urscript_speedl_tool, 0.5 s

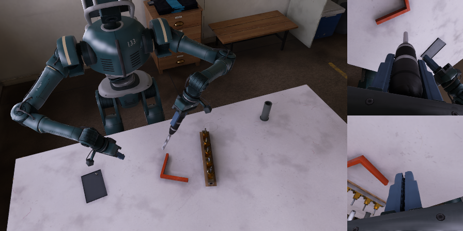R -291 1002 715, 43 89 17, -83 31 47, 3. L -32 836 765, -45 88 -15, -59 -42 -69, 33. Base. Camera 1123, -4 72 69, 100 5 0

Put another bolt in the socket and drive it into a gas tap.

speedl(in_tool([-0.105, -0.092, 0.021, 0.16, -0.33, 1.16]), a=5) # right
rq_move(255) # right
speedl(in_tool([-0.111, 0.027, 0.033, -0.34, -0.16, 0.02]), a=5) # left
rq_move(255) # left
set_base([0.000, 0.000, 0.000])
